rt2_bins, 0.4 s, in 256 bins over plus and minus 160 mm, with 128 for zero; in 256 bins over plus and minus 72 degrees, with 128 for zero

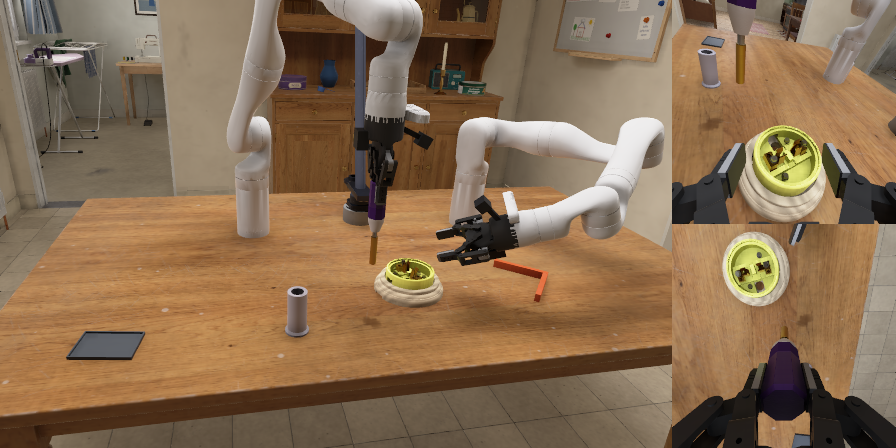R 495 -98 275, -1 -1 -100, 100 -2 -1, 32. L 478 68 137, -39 -85 -37, -92 32 23, 71. Camera 1357 -371 578, -90 20 -39, 20 98 4

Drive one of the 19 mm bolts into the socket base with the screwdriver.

0 104 193 128 128 127 159 189 123 126 116 110 114 102 31
